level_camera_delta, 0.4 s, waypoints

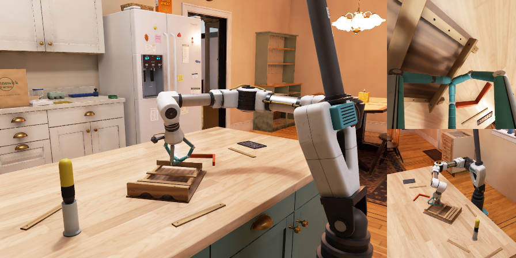R -65 416 1246, 11 91 40, 22 -41 88, 3, tips 0 -8 167, 6 5 167, -6 5 167. Base. Camera 446, 0 20 98, 100 1 0

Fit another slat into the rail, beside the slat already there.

R501506502507500498497t500501499i500498499m500498499 B500500500
